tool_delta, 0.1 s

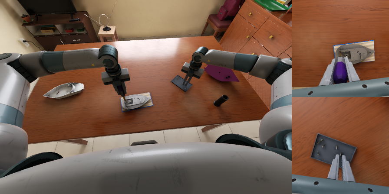R 303 645 495, -1 100 -1, 83 0 -55, 9. L -147 538 349, 0 100 0, 97 0 23, 29. Base. Camera 675, 0 86 50, 100 0 0

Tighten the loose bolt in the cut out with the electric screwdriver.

R500500500500500500501 L499499504500500501490 B500500500
